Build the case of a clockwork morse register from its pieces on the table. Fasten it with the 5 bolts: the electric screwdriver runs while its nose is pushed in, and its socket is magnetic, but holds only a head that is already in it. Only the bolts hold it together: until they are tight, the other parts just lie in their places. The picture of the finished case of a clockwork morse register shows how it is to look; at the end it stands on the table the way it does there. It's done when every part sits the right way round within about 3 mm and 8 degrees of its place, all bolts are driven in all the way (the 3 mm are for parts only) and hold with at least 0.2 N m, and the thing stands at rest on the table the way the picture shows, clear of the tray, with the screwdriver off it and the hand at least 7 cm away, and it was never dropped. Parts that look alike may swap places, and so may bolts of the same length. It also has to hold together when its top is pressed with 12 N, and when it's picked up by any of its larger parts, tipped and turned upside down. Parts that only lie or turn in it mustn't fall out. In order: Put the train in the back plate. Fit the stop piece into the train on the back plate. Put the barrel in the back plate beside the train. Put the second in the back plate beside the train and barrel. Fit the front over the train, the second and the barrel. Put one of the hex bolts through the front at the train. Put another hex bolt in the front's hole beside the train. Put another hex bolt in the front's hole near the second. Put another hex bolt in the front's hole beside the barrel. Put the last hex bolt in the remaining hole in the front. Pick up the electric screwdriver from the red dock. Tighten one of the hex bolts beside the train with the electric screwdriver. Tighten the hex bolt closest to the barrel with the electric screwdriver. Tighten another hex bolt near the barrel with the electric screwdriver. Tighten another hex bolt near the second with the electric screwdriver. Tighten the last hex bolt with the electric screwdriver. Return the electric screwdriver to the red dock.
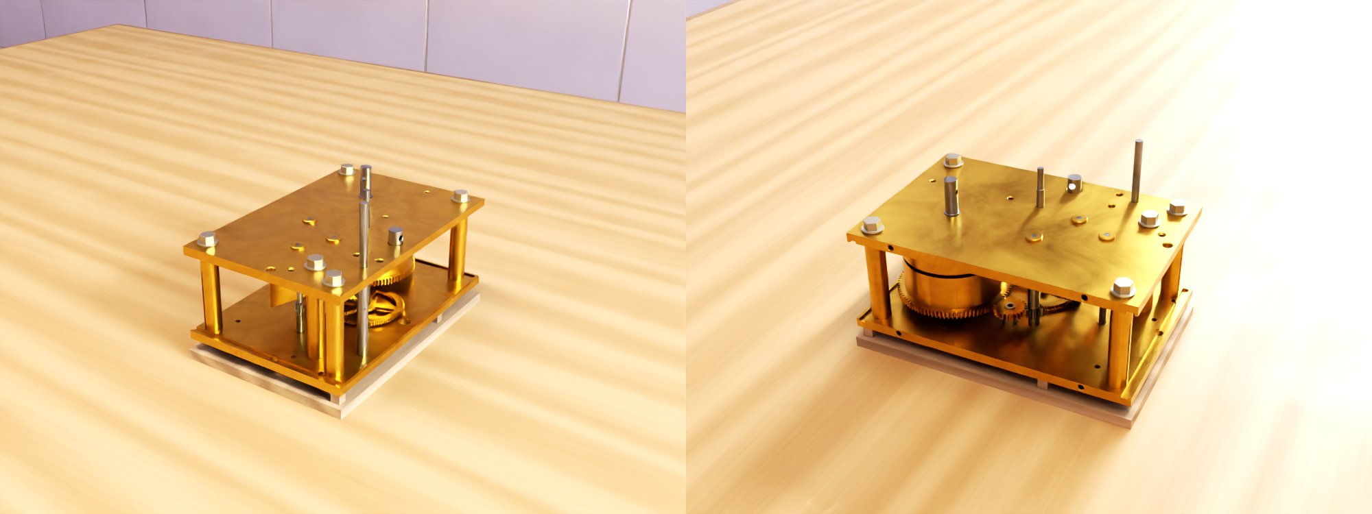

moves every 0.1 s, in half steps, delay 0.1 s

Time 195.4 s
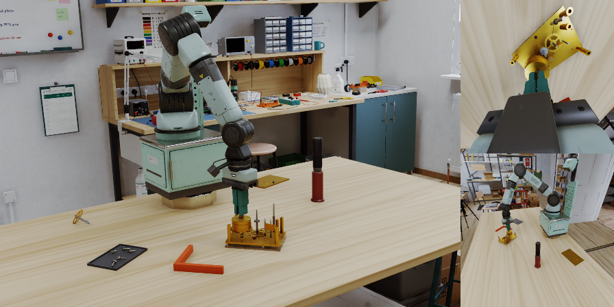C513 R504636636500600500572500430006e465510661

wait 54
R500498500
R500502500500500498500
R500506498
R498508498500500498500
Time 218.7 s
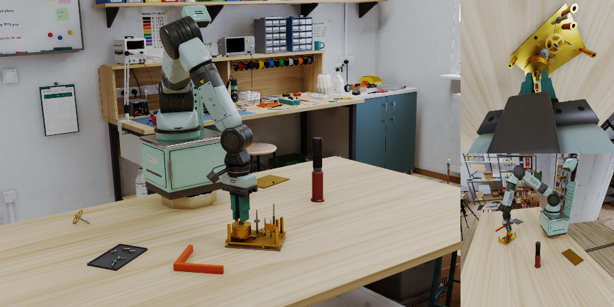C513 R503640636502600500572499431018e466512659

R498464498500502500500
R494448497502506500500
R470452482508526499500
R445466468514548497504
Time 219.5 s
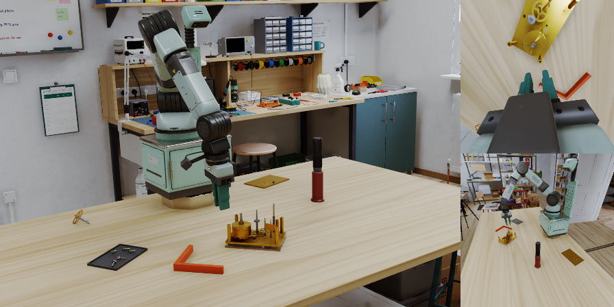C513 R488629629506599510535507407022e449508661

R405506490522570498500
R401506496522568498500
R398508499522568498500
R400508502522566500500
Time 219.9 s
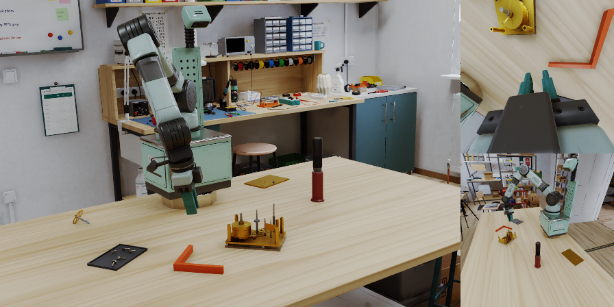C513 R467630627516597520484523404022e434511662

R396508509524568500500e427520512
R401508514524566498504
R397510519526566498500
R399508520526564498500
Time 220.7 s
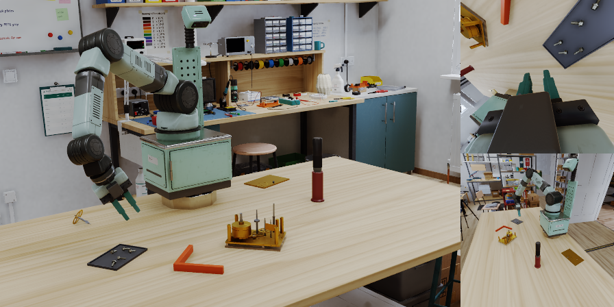C513 R424633634543586527418550473026e406519669

R407510544530560496500
R410512550532560493500
R412512552532558493500
R414512555534558493500
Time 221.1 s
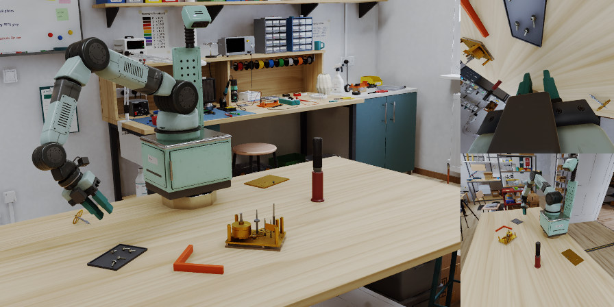C513 R404635643558579522418553523026e394525675

R418512557533558491500
R423514561533556489500
R421514567535558487500
R427514568537556485500
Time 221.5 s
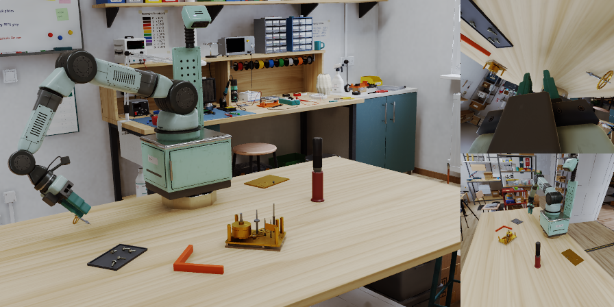C513 R386638656570570513442546567026e383533683

R430514572537556485500
R436514576537556483500
R444516577537552481500
R452520576536550479500
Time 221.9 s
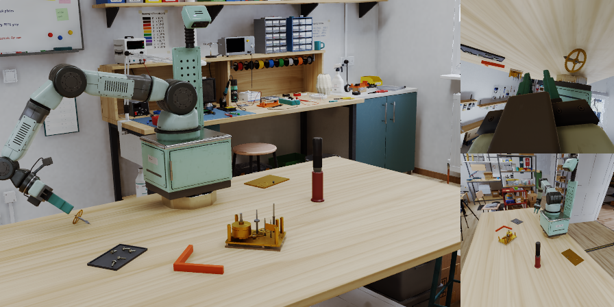C513 R371641672581559498482528594026e372544694

R466520569530544479500
R479516556525534484500
R487512539517522489500
R494508525509514493500
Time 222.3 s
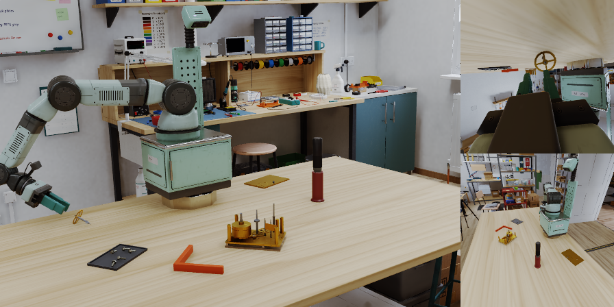C513 R364645686585549483517505598026e366554705

R497504512
R498500504502502498500
R500500500
hold
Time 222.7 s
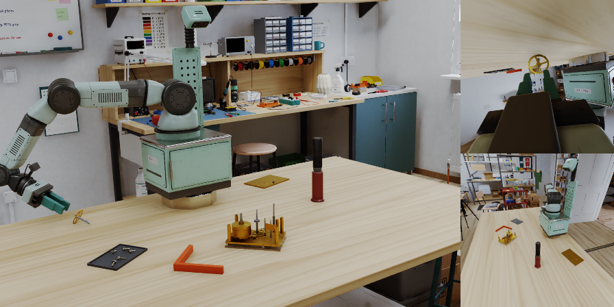C513 R362645690586547480523500597026e365556707

hold
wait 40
R502500500500500500503
R506502500
R510506499500500500492
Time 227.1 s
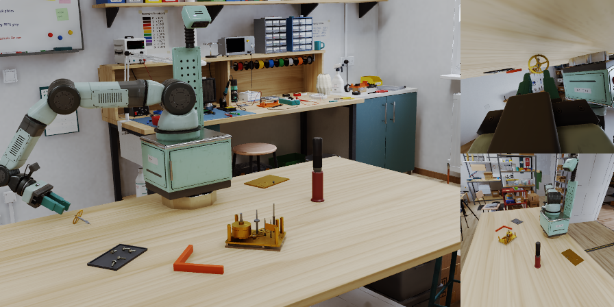C513 R363646690586547480523500597026e365556707

R520514498
R528518498500502500487
R530520498
R526520498
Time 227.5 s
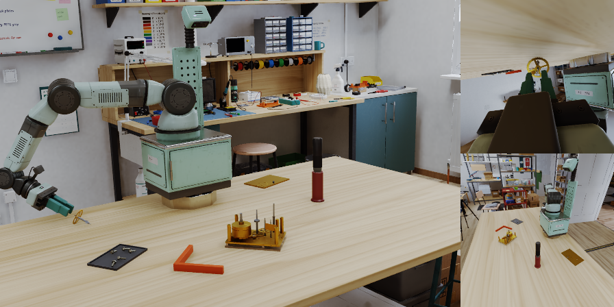C513 R367648689586546479524500597016e365556706

R520516498
R514510499
hold
hold
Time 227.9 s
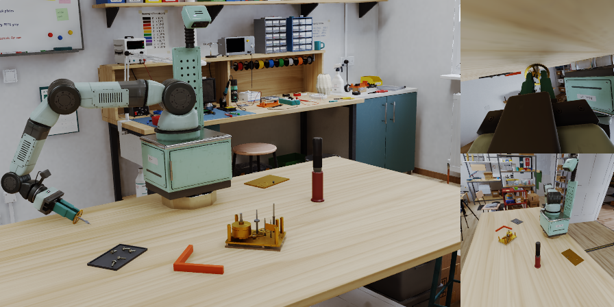C513 R371652689586547479524500597016e366556705

hold
R500500500500500500484
hold
hold
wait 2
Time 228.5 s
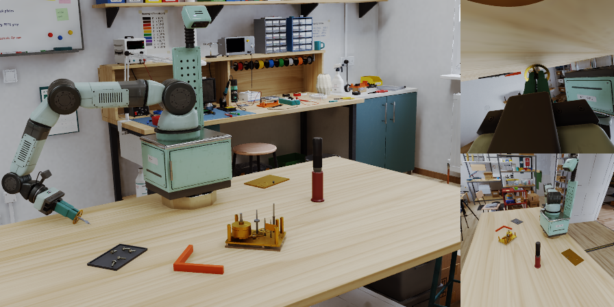C513 R372652689586547479524500597004e366556705

hold
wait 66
R500492498
R500480498
R504458496500498502500
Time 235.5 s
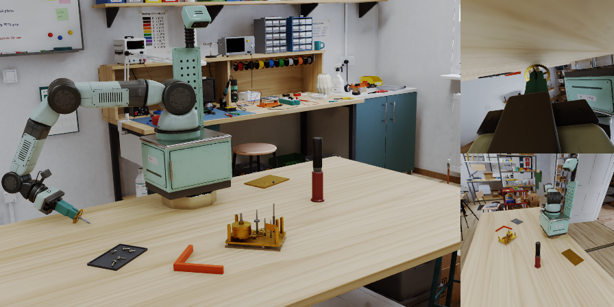C513 R372651689586547479524500597003e366556705

R507440491502494504500
R526440474507486507500
R548452454509476513500
R565464438511470517500e558426427
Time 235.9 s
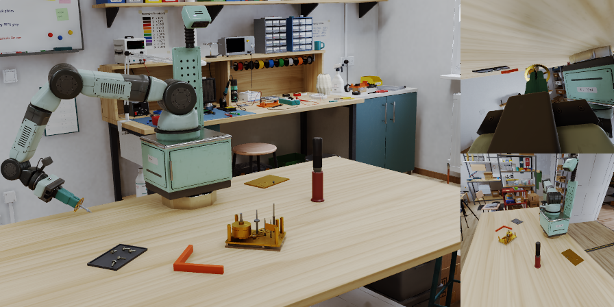C513 R376639685585551487517498599003e369544701

R571474436510470519500
R573480438508470519500
R575480440508468521500
R574480444506470522500
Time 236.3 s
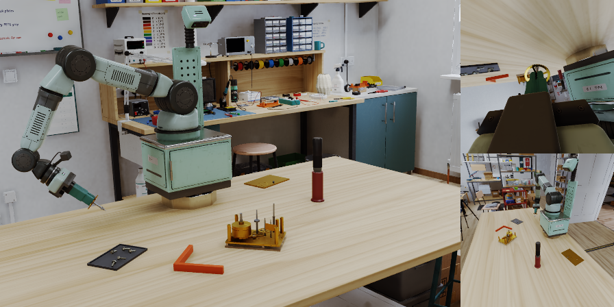C513 R391634671577563510495492599003e383529685

R578482445504472520500
R580482447500472520500
R582482449500472522500
R582484451498472520500
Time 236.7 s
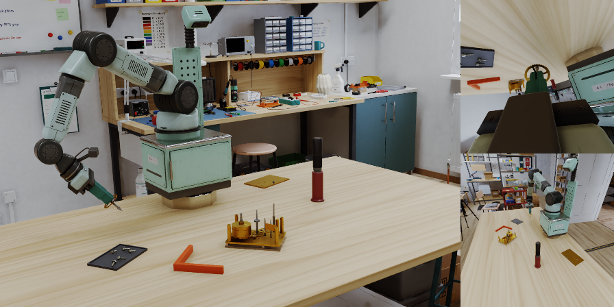C513 R408630659562574526475487596003e401518673

R582484453496472518500
R587484455494472519500
R587488459494474519500
R593490458492472519500
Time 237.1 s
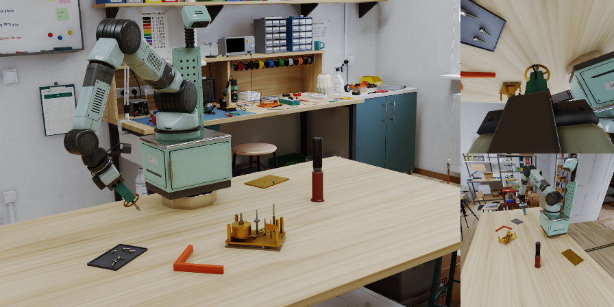C513 R426627649544583535458485589003e421510667

R591490460489474517500
R593490464489474515500
R597490464487474515500
R598488468485474513500
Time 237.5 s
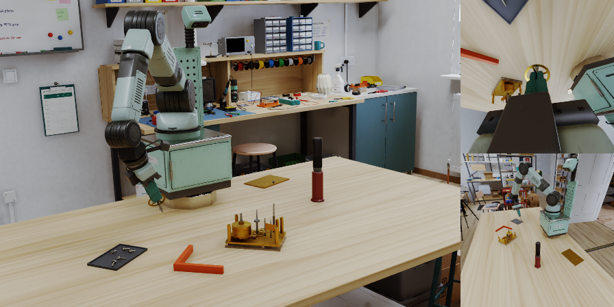C513 R446625641526590535443485580003e440505665

R600488472485474511500
R598490476485474511500
R598492478483474509500
R601492482483474507500
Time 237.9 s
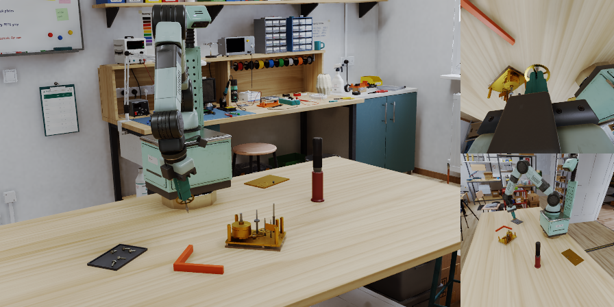C513 R467622635511595528429487569003e458502667

R601494484482474505500
R601494488482474505500
R606496491480474504500
R606498495480474502500
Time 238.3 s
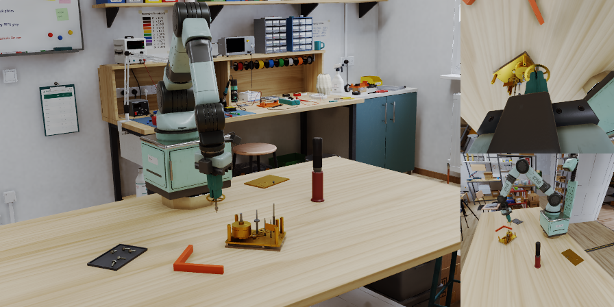C513 R489621631502599517417492556003e473500671

R606500499480474500500
R596512500482476498500
R578526501486480497500
R550538502492488499500
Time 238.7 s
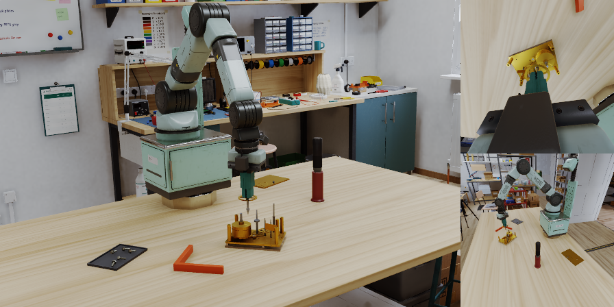C513 R511623631500600503408499540003e486501676

R524548502e518530480
R504550500
R498550498
R498544500
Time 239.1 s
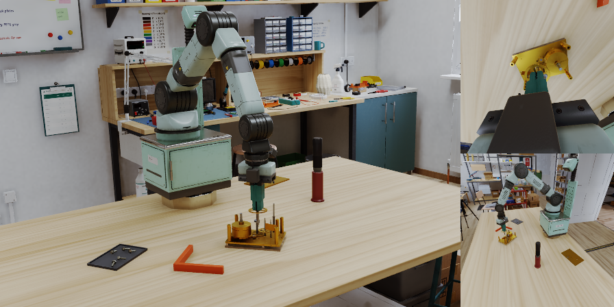C513 R516633631500600501407500537003e491507673

R498534500
R500516500
R500506500
hold
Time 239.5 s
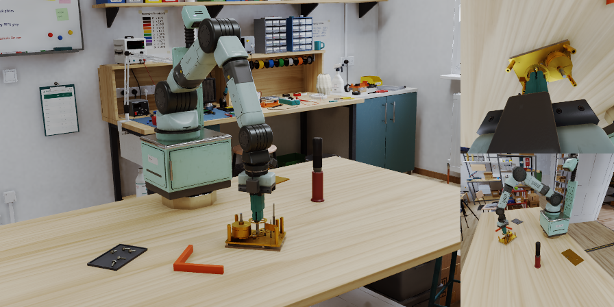C513 R515639631500600501407500537002e492512670

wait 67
R500502502506506500500
R502506502508508497500
R500510500504506498500
R500512500
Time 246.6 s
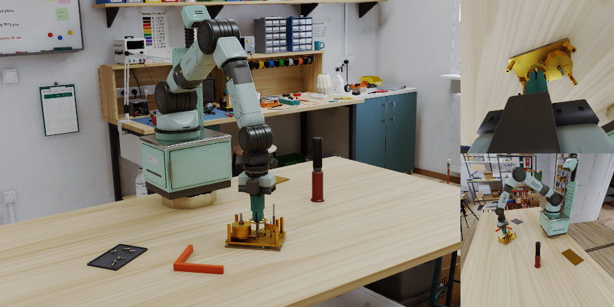C513 R516639631501600504408500540002e492513668

R500510500
R500506500
hold
hold
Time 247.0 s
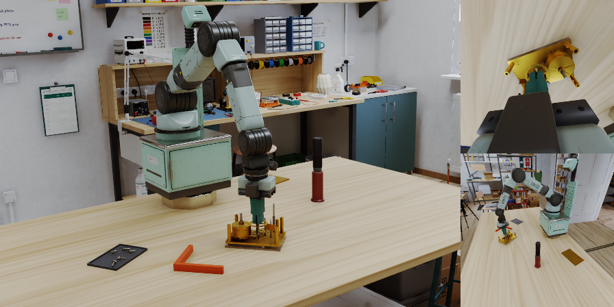C513 R516641631502600504409500541002e492514667

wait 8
R500502500500502500500
R500502500500500500500
R500502500500498500500
R500502500
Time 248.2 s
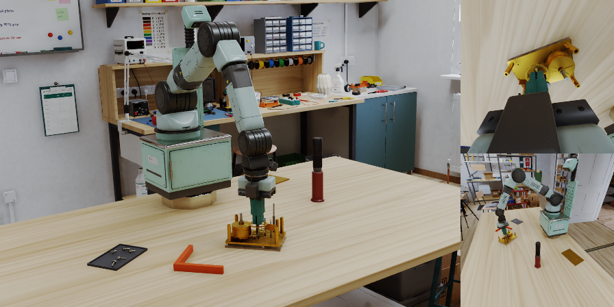C513 R516642631502600504409500541002e492515667

R500504500
R500504502498500500500
R500502502496500500500
R500500502496500500500
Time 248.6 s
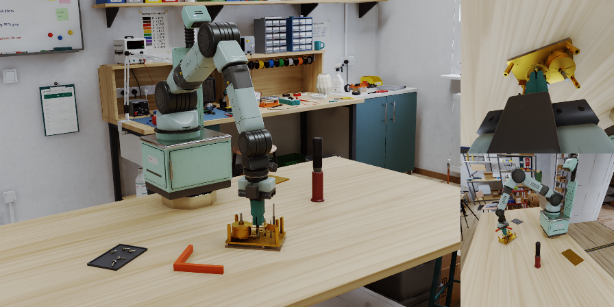C513 R516642631502600503409500541002e492515667

hold
R500500500
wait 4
R500500500500500500514
R500500500500500500511
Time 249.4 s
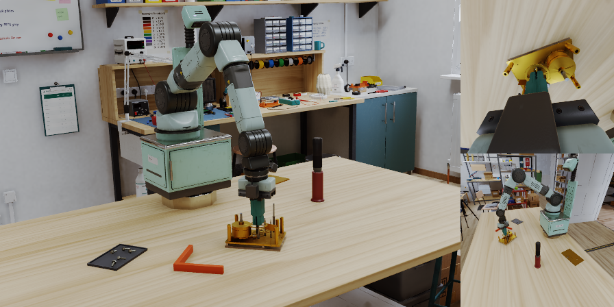C513 R516643631501600502409501541002e493515668

hold
hold
hold
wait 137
R500490500
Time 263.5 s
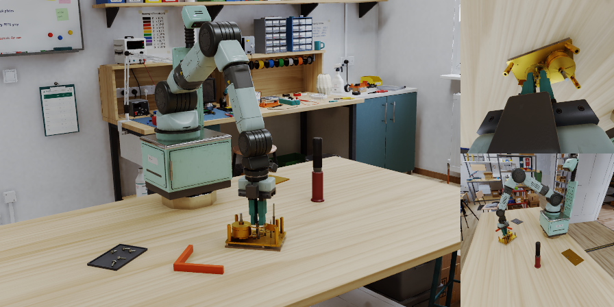C513 R516643631501600502409501540013e493515668

R500478500
R502458504
R507444513500502500504
R525444536500504500500
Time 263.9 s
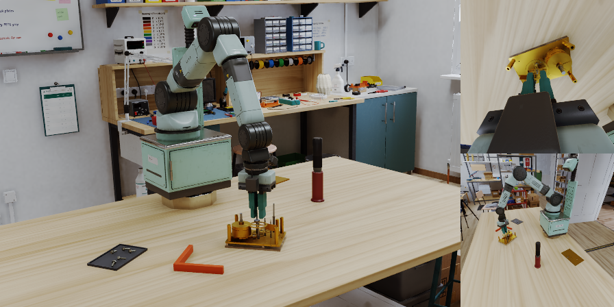C513 R516636632502600501409501541013e492511670

R544456565500504502500
R551470582500504502500
R552482588500506502500
R548490590500506502500
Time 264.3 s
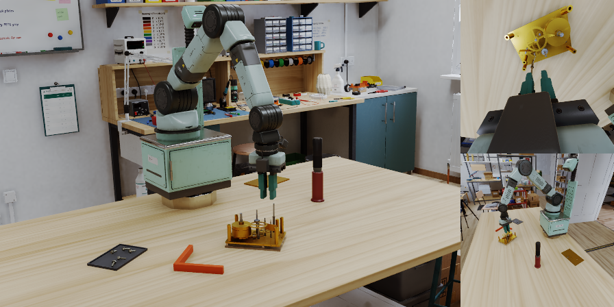C513 R525627646501600501410500544017e496502681

R546494593500506500500
R544496593500506500500
R540496597502506500500
R536498599500506500500
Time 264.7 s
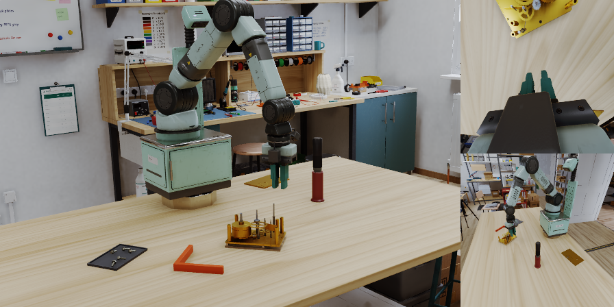C513 R535626666500600501412500548017e503498694

R532500598500506500504
R531500604500506502500
R524502600500508502500
R521504603500508500500
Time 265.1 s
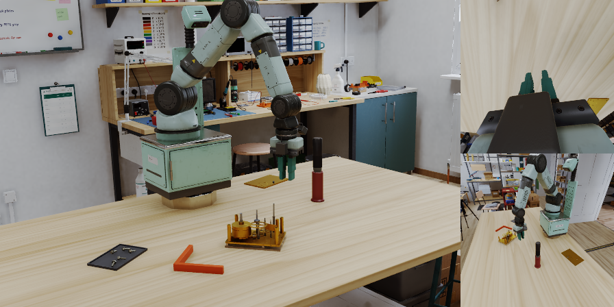C513 R542626688500600501415499552022e509496708

R517504605500506500500
R515506605500506500500
R511508603500506500500
R505508606500506500500
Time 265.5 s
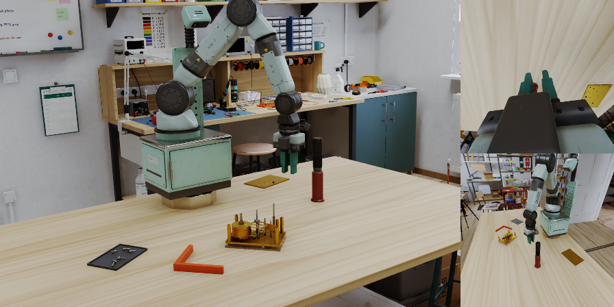C513 R546627710500600500418499557021e513495723

R501510606500506500500
R497512607500506500500
R493512603500506500500
R489514605500506500500
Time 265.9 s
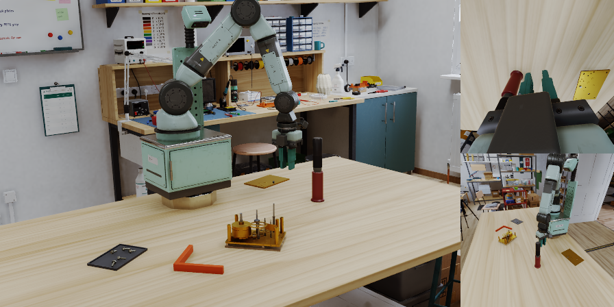C513 R546629733500600500420500560021e514496739

R487518603500508500500
R484518602500508500500
R481520604500506500500
R474524602500506500500
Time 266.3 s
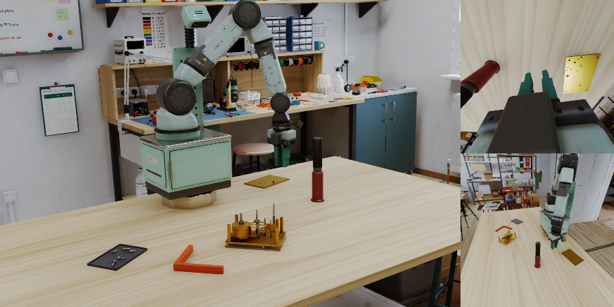C513 R543633755500600499424500565021e514498756

R472528597502506498500
R473532585502506498500
R476530568500506500500
R480524550
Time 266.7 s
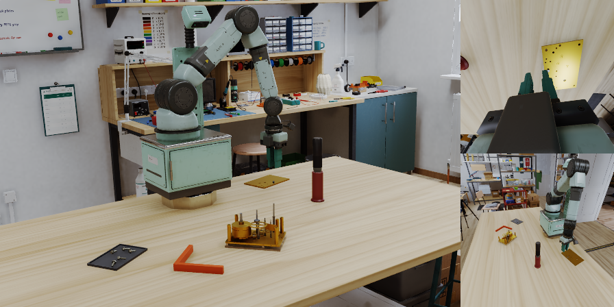C513 R537639775500600500427500568021e511502771

R489514531500502500500
R495508514
R498502504
hold
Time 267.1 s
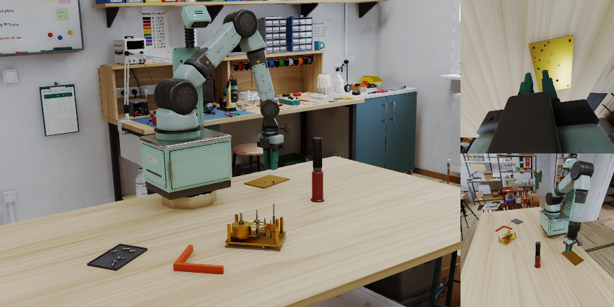C513 R535642781500600499428501569021e510506777

hold
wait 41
R500502500
R500508500
R502514502500500500503
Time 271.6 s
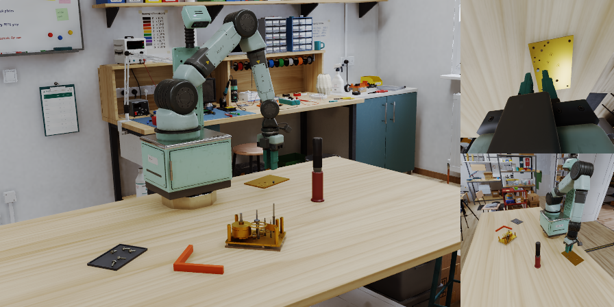C513 R535642781500600500428500569021e510506777

R504524504
R506534503500500500497
R506540505
R506540505
